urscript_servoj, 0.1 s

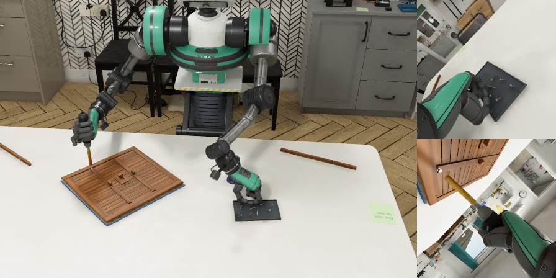R joints -5 35 9 120 -9 -35 -54, 545 -436 177, 63 -77 -4, 75 62 -20, 0, tips 36 65 102, 20 37 70, 5 35 71, -9 29 68, -21 28 67. L joints 59 2 -40 46 -8 -98 102, 629 188 -1, 1 5 -100, -20 -98 -5, 0, tips 17 -38 106, 20 -51 108, 6 -45 64, -10 -42 58, -21 -41 52. Torso joints 232. Base. Camera 1854 163 1027, -84 -8 -53, -9 100 0
servoj([-0.0814, 0.6047, 0.1492, 2.0935, -0.1532, -0.6176, -0.9351]) # right
rq_move(255) # right
set_thumb([0.036, 0.065, 0.102]) # right
set_index([0.020, 0.037, 0.070]) # right
set_middle([0.005, 0.035, 0.071]) # right
set_ring([-0.009, 0.029, 0.068]) # right
set_little([-0.021, 0.028, 0.067]) # right
servoj([1.0240, 0.0279, -0.6963, 0.8000, -0.1419, -1.7166, 1.7846]) # left
rq_move(255) # left
set_thumb([0.017, -0.038, 0.106]) # left
set_index([0.020, -0.051, 0.108]) # left
set_middle([0.006, -0.045, 0.064]) # left
set_ring([-0.010, -0.042, 0.058]) # left
set_little([-0.021, -0.041, 0.052]) # left
set_torso([0.232])
set_base([0.000, 0.000, 0.0000])

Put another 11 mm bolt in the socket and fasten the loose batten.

servoj([-0.0811, 0.6091, 0.1495, 2.0958, -0.1447, -0.6240, -0.9348]) # right
set_thumb([0.034, 0.071, 0.098]) # right
set_index([0.020, 0.044, 0.055]) # right
set_middle([0.005, 0.042, 0.054]) # right
set_ring([-0.010, 0.040, 0.049]) # right
set_little([-0.023, 0.040, 0.046]) # right
servoj([1.0237, 0.0337, -0.6949, 0.8247, -0.1431, -1.7370, 1.7770]) # left
set_thumb([0.018, -0.043, 0.104]) # left
set_index([0.020, -0.048, 0.106]) # left
set_ring([-0.011, -0.042, 0.057]) # left
